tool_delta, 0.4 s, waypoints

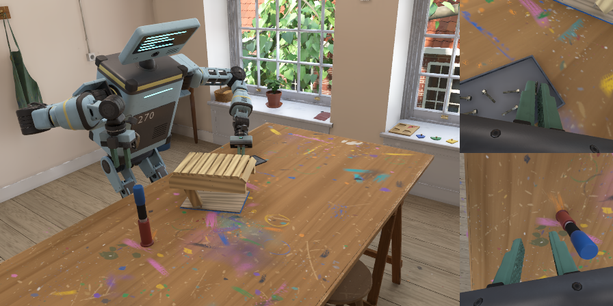R -408 589 1290, 0 100 0, 97 0 -25, 35. L 9 841 1829, -5 62 -78, -100 -1 6, 6. Base. Camera 868, -2 40 92, 100 6 0

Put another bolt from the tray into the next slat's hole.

R500500500 L590520479488467461494 B500500500
